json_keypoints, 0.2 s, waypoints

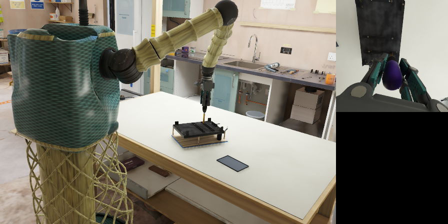R 681 -409 226, 2 -1 -100, 83 56 1, 32. Base. Camera -1062 -978 800, 85 40 -34, 44 -90 4
{"arm": {"points": [678.9, -408.5, 345.5, 659.2, -424.0, 225.3, 702.4, -394.6, 225.8]}, "base": [0.0, 0.0, 0.000]}

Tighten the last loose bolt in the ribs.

{"arm": {"points": [679.7, -409.2, 343.6, 672.5, -415.3, 223.6, 689.2, -403.9, 223.7]}, "base": [0.1, 0.0, 0.001]}
